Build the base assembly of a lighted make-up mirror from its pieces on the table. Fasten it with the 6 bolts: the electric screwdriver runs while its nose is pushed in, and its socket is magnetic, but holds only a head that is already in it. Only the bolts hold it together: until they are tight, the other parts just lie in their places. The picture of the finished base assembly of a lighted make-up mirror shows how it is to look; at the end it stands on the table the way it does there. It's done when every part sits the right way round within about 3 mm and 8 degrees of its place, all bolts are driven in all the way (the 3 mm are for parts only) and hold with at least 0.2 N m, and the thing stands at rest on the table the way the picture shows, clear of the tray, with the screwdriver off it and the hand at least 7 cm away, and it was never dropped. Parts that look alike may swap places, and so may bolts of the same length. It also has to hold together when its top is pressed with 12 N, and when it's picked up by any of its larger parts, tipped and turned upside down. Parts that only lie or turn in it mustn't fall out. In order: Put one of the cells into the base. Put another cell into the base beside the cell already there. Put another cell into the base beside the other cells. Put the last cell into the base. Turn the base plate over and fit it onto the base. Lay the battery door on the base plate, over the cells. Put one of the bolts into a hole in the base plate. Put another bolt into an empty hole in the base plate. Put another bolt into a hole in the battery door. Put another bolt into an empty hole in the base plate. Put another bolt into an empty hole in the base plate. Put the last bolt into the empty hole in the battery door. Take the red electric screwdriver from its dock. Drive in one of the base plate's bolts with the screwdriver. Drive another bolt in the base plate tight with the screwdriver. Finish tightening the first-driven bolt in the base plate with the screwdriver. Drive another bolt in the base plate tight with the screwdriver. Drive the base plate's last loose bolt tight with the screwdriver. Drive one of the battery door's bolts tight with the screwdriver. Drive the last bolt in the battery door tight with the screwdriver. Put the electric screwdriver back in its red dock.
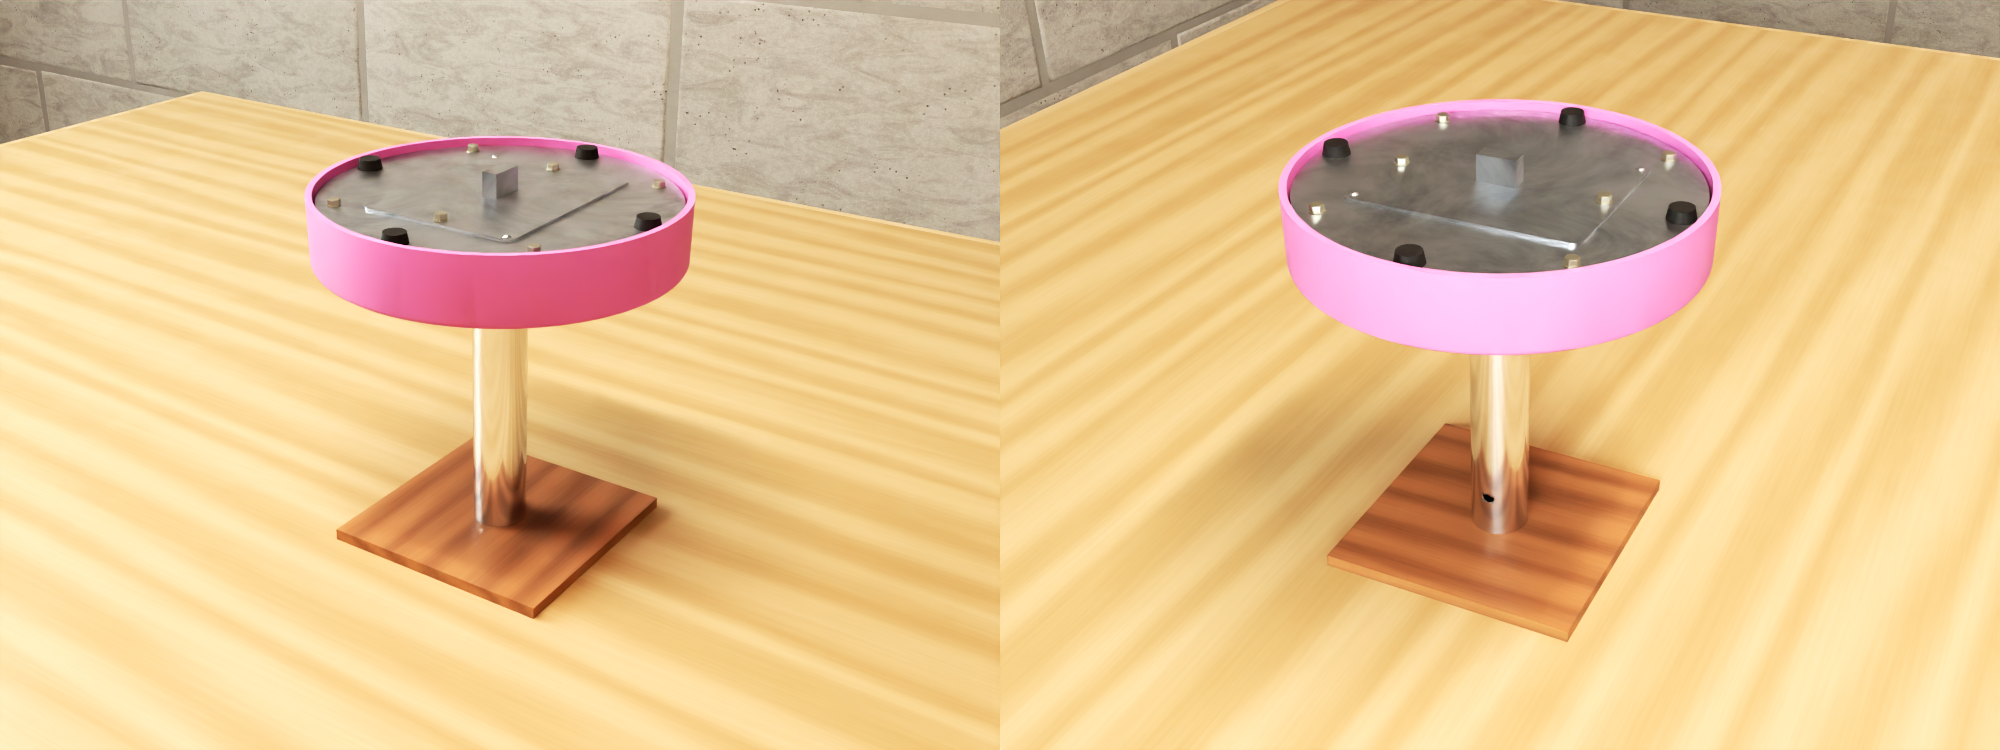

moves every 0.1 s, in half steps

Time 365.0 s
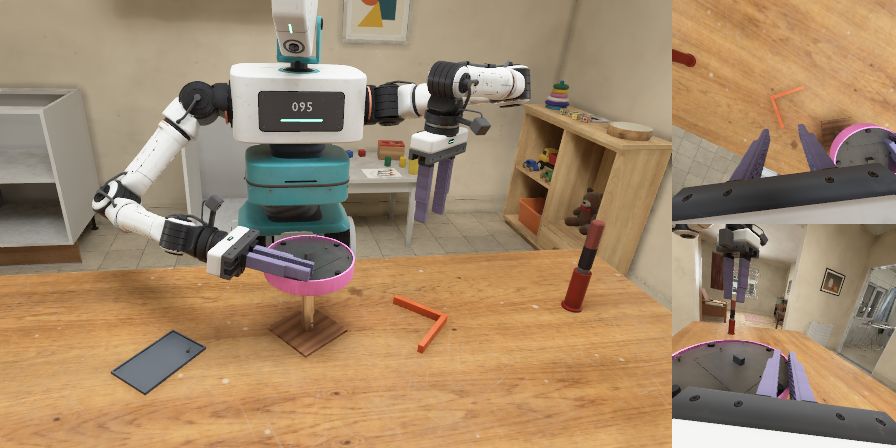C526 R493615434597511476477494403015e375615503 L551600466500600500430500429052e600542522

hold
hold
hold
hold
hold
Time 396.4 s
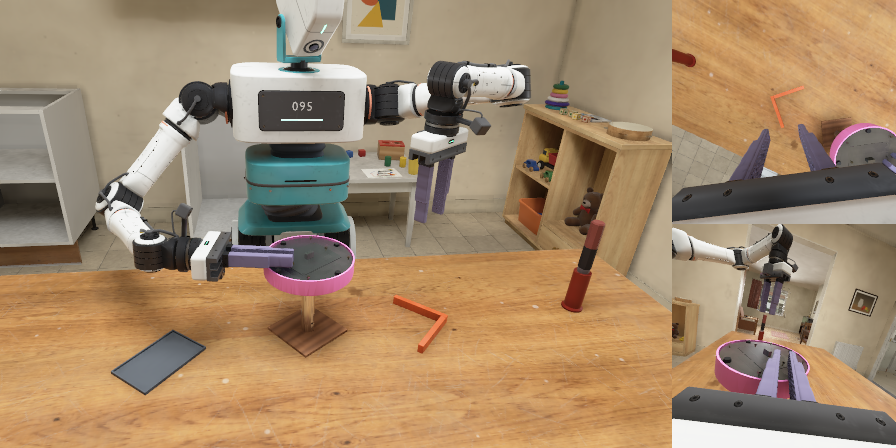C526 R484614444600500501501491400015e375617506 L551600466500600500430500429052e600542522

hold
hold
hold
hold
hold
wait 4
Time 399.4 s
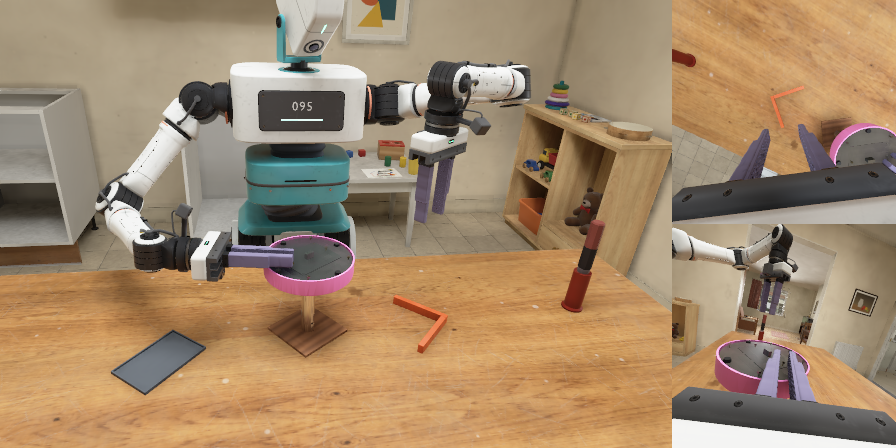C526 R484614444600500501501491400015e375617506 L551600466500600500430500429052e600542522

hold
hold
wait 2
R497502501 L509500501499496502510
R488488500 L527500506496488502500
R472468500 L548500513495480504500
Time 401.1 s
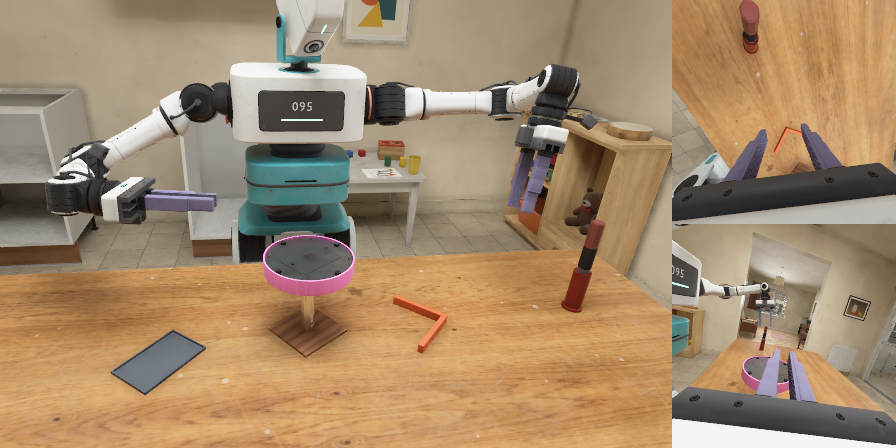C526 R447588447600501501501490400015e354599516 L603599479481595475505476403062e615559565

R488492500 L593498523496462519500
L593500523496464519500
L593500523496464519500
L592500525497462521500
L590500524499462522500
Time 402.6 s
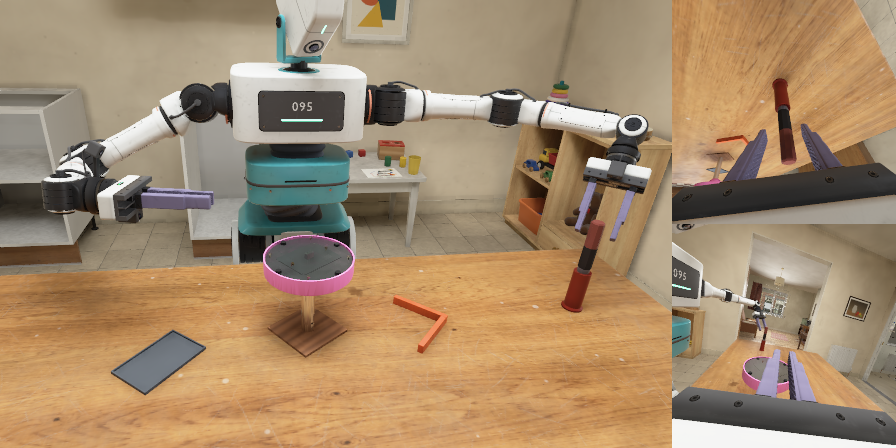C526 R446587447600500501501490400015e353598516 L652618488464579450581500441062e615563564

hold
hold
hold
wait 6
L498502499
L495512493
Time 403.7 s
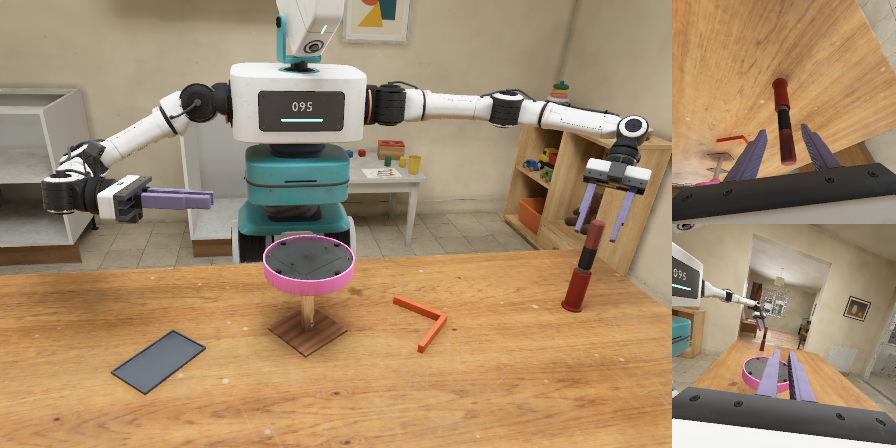C526 R446587447600500501501490400015e353598516 L652618487464578450581500441062e615563564

L490524485
L486532480
L483538477
L483540474
L484540475
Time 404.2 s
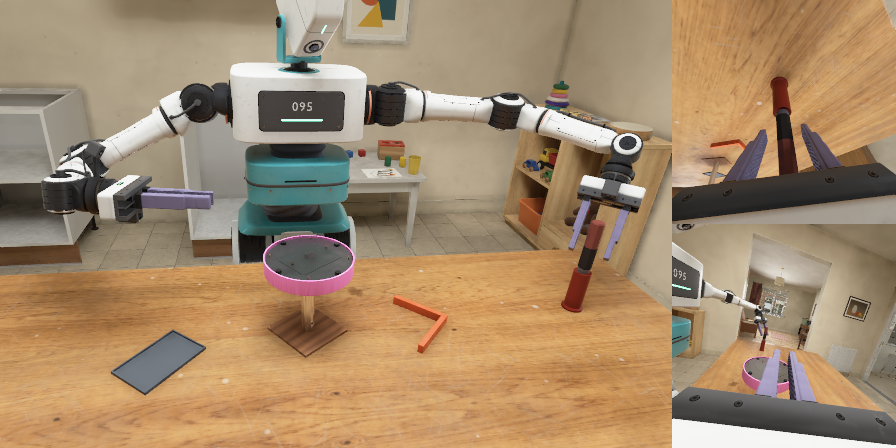C526 R446587447600500501501490400015e353598516 L648628481464578450581500441062e615565562

L486534480
L490524485
L493512492
L498504496
hold
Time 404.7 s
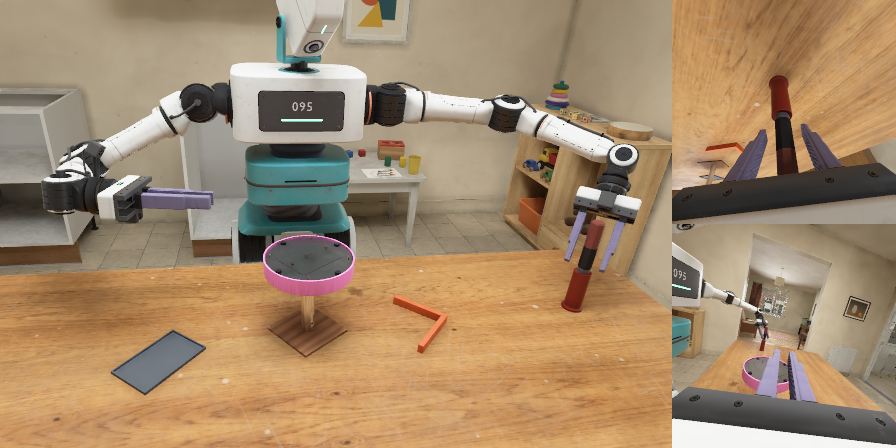C526 R446587447600500501501490400015e353598516 L646632479464578450581500441062e615566561

L500500500500498500460
L500500500500498500460
L502500501500500500460
hold
L500500500500500500460
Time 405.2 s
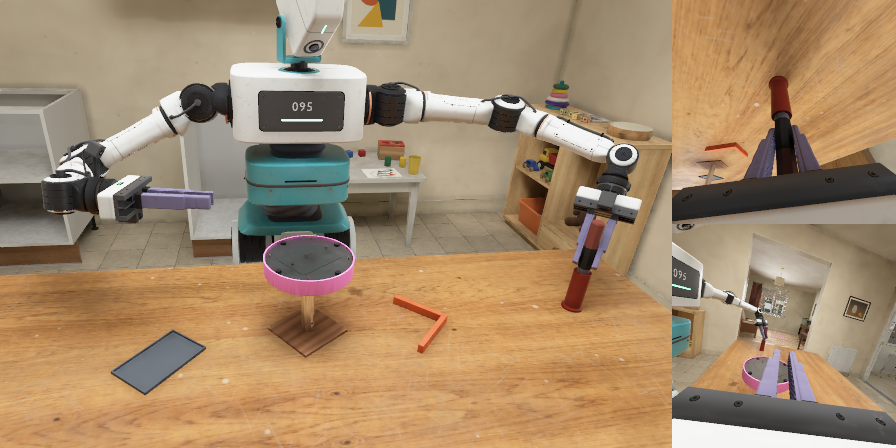C526 R447587447600500501501490400015e353598516 L646632479464578449581500442028e615566561

L498500499500500500490
L498500499500500500490
L500500500500500500490
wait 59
L500492500
L500474500
L500450500
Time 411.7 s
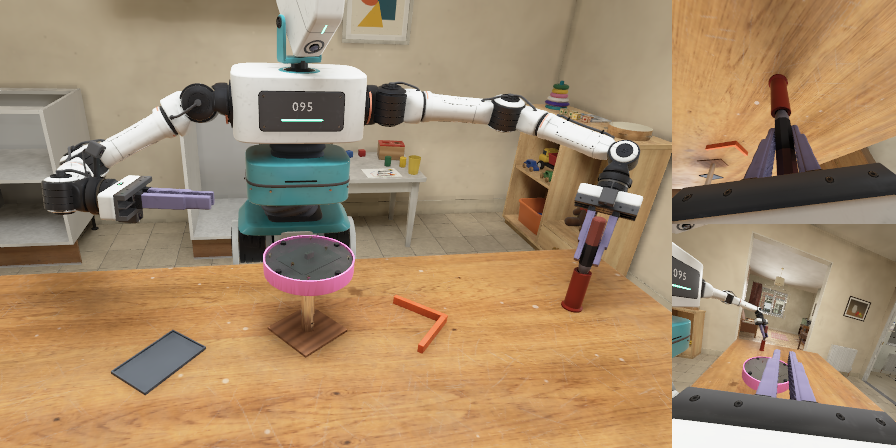C526 R447587447600500501501490400015e353598516 L646629479464579450581500442028e615565562

L499432502
L498424499
L498422499
L500422500
L500422500
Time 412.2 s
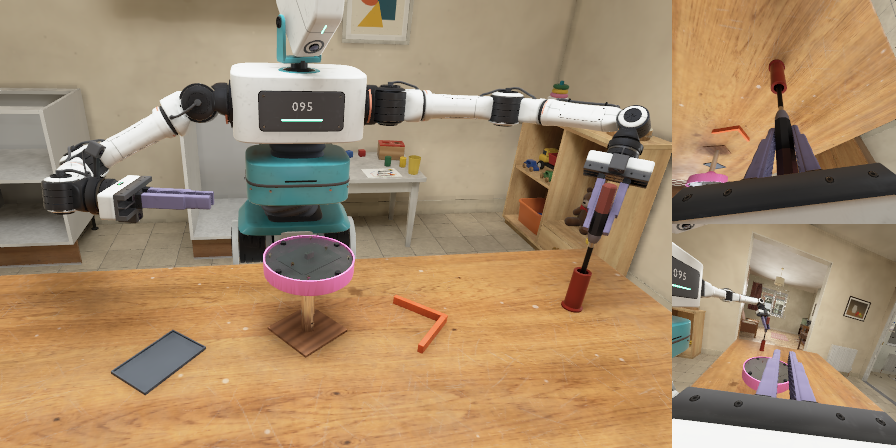C526 R447587447600500501501490400015e353598516 L646608479464579450581500442028e615563563

L490426497500502500500
L466436492501506498500
L441450487501510498500
L417464484503514499500
L403476481502516501500
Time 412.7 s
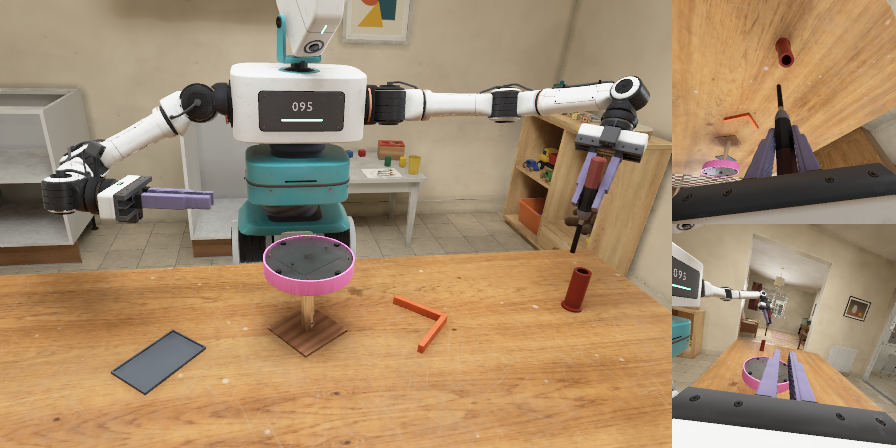C526 R447587447600500501501490400015e353598516 L632594476462580454576499435028e615561564

L396482480500518500500
L395482481500518500500
L396482480503516499500
L396484480503516499500
L396484480500518500500e500490484
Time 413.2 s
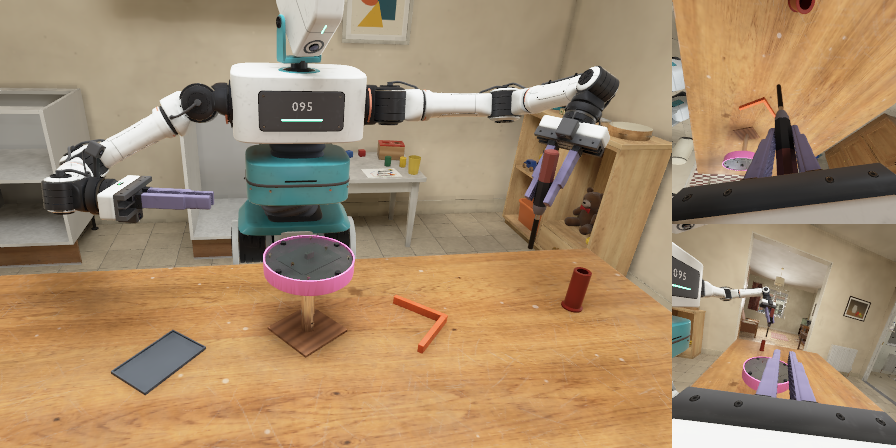C526 R447587447600500501501490400015e353598516 L603590470457582462565499424028e615561565

L396482480499518502500
L396482480501518503500
L396482480502518501500e498486464
L396482480500516500500
L396482480499516502500
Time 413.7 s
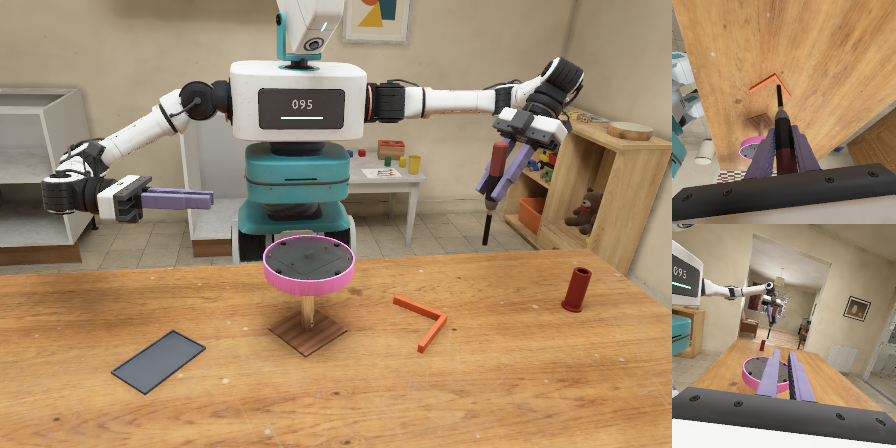C526 R447587447600500501501490400015e354597516 L575586465451582469552500415028e614557557

L396484480501516503500e493482452
L398482481501516503500
L398480481499516502500
L399482483499518502500
L398482481498518503500e479478440
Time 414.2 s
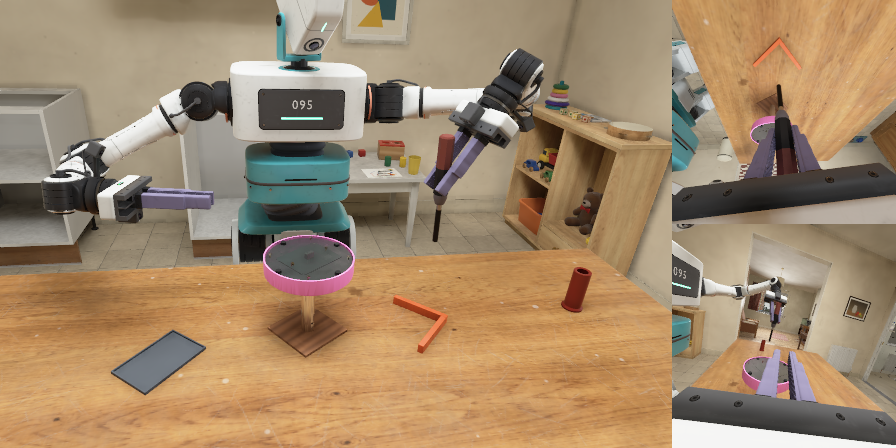C526 R447587447600500501501490400015e354597516 L546581460445581478538501407028e611553541

L397482478498516503500
L398480476498516503500
L400480477498516503500e464478433
L402480478498516503500
L407482481498514503500
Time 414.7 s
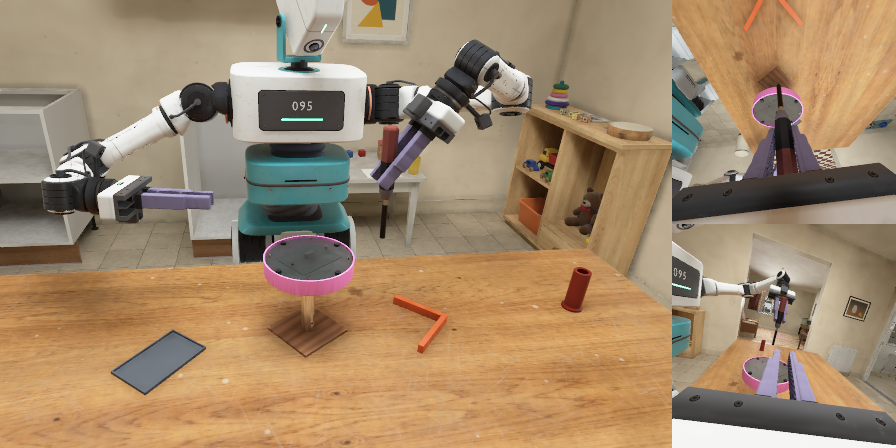C526 R447587447600500501501490400015e354598516 L519577454441579486523500403028e602547523

L415488484498512503500e460486449
L433502489498510503500
R500500500 L458516492498506503500
L480528495
L494532499499502502500
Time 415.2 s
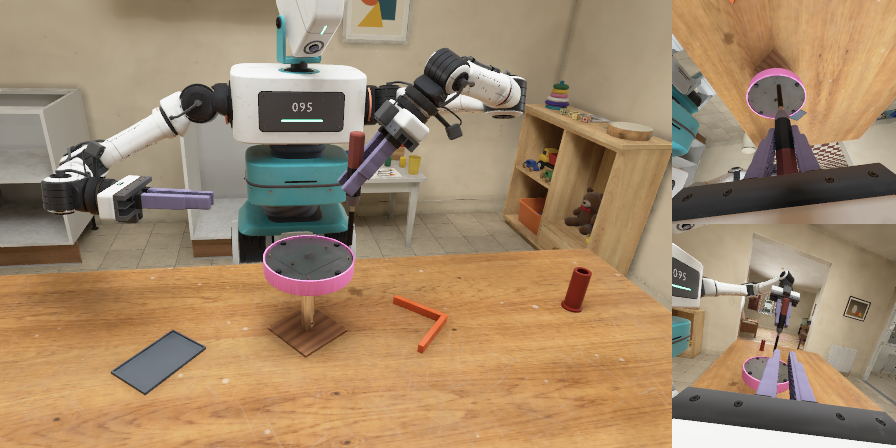C526 R447587447600500501501490400015e353598516 L505581451438578490516500401028e595547513

L499526502
L500512500
hold
hold
hold
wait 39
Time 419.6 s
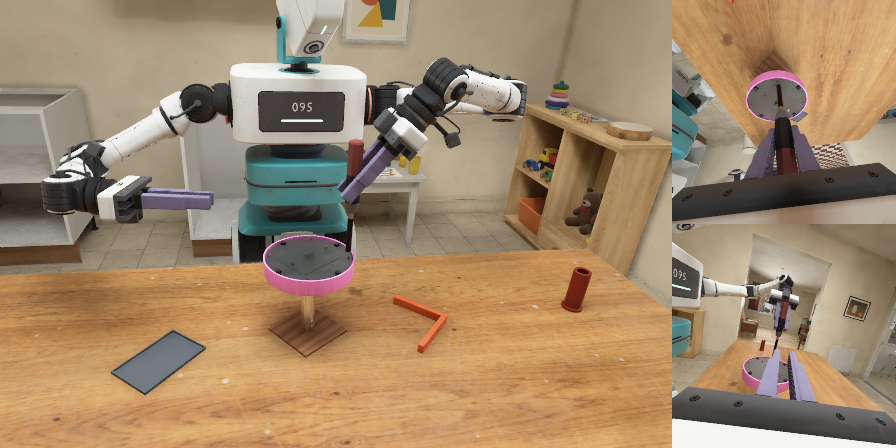C526 R447587447600500501501490400015e353598516 L505583451438578490516500401028e596548513

hold
hold
hold
hold
hold
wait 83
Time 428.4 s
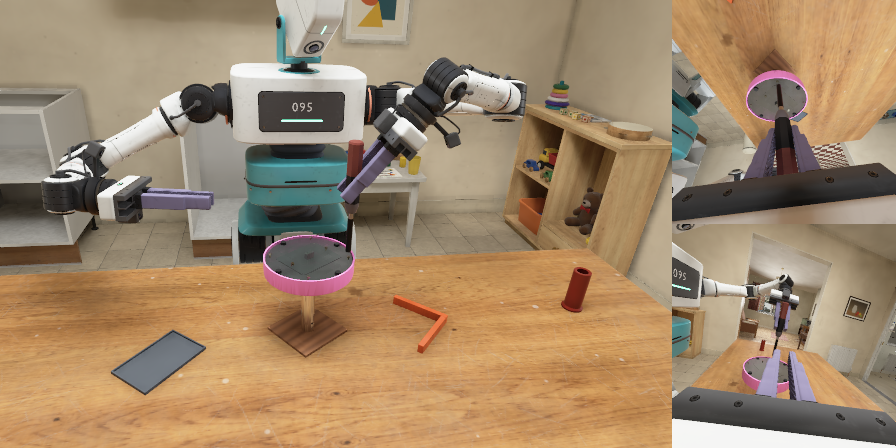C526 R447587447600500501501490400015e353598516 L505583451438578490516500401028e596548513

hold
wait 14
L501502503
L501506505
L503508506
L502508504
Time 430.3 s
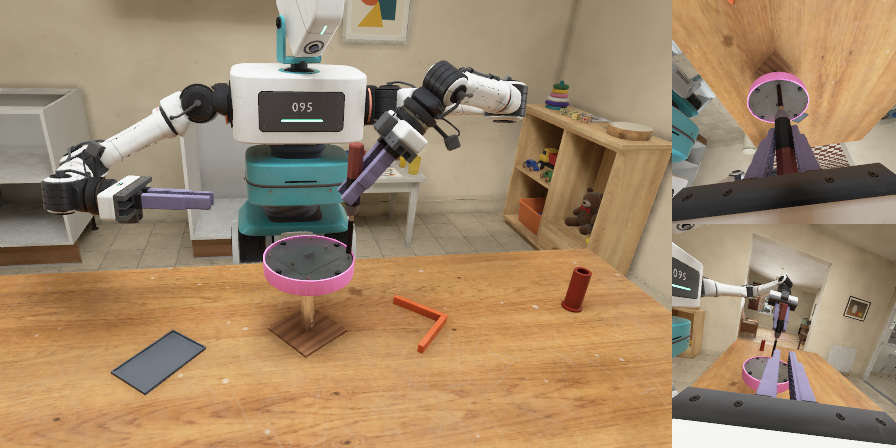C526 R447587447600500501501490400015e353598516 L506585452438578490516500401028e596549514

L500508500
L500506500
L500504500
L502504501
hold
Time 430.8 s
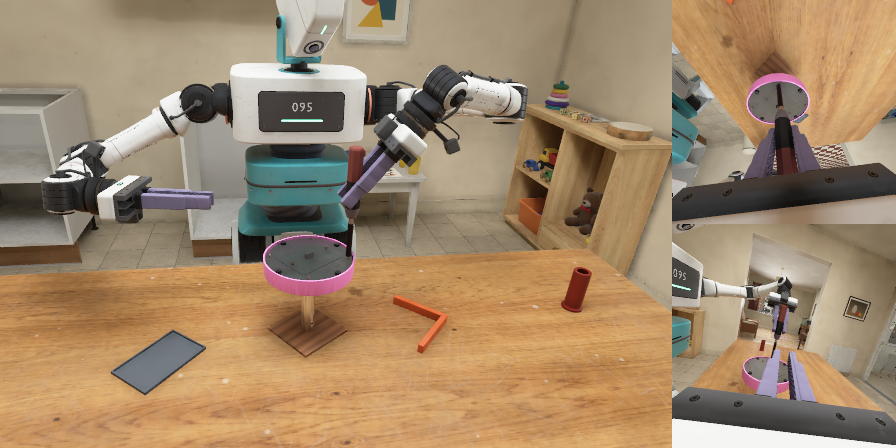C526 R446587447600500501501490400015e353598516 L506586452438577489516499401028e597550514

L501504498
hold
L499502497e497492498
hold
hold
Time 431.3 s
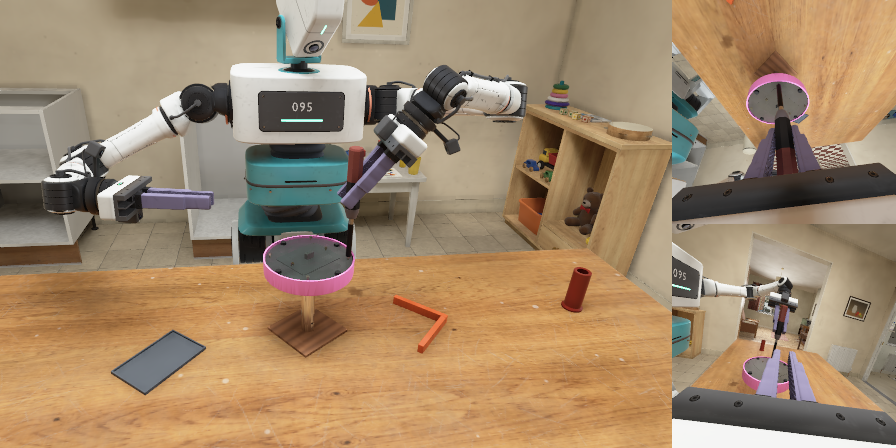C526 R446587447600500501501490400015e353598516 L506586452438578490516500401028e596549514

L500502500
hold
hold
hold
hold
